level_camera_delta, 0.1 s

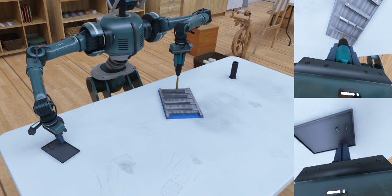R -369 798 972, 16 97 20, -79 0 61, 2. L 199 617 1453, 0 100 -1, -95 0 -31, 33. Base. Camera 1575, 1 50 86, 100 -3 0

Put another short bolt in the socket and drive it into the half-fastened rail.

R500502500500500500498 L500500500500500500467 B500500500
